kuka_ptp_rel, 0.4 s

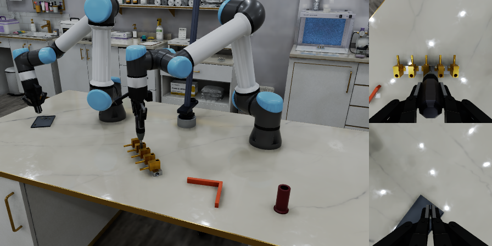R joints -74 -5 131 113 81 -143, 316 -685 105, 9 25 -96, 93 -37 -1, 3. L joints 39 15 98 114 90 -3, 417 -46 176, 0 0 -100, -68 -73 0, 34. Camera 1453 545 674, -86 -33 -39, -36 93 1

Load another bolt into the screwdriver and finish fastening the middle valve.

R: PTP_REL {A1 5.19, A2 0.73, A3 0.77, A4 -1.26, A5 -4.77, A6 19.22}
R: GRIP(0.3)
L: PTP_REL {A1 -0.01, A2 -0.35, A3 -0.38, A4 -0.73, A5 -0.01, A6 -0.01}
L: GRIP(0.0)
